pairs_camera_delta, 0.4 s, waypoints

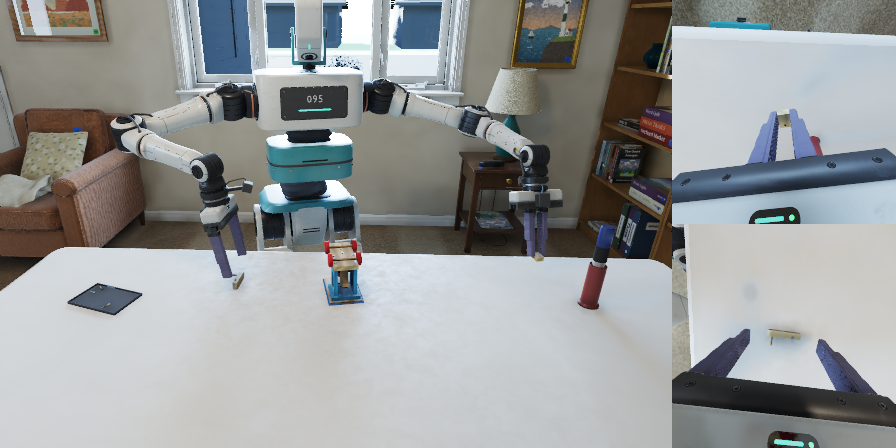R -267 99 1202, 17 91 38, -12 40 -91, 111. L 546 75 1249, 5 100 7, 99 -6 13, 20. Base. Camera 642, 0 -91 -40

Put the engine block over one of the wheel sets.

R: position x=+0 y=+0 z=+0 | L: position x=-120 y=-83 z=-37 rotation rx=+0.2 ry=+0.0 rz=+0.2 grip=-19 | base forward=+0 left=+0 turn_left=+0.0
